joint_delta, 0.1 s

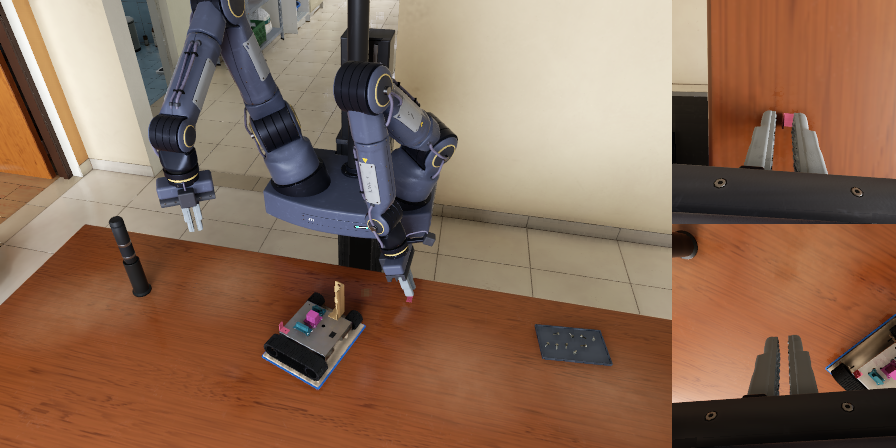R joints -30 18 -38 107 -11 57 148, 413 -271 253, 0 0 -100, -52 86 0, 7. L joints -40 61 -30 137 -88 11 17, 280 204 30, 3 34 -94, 100 -6 1, 14. Torso joints 536. Base. Camera 1143 244 915, -76 -20 -62, -24 97 -1

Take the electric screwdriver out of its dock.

R500500500500500500500501 L494512494498479489526500 B500500500
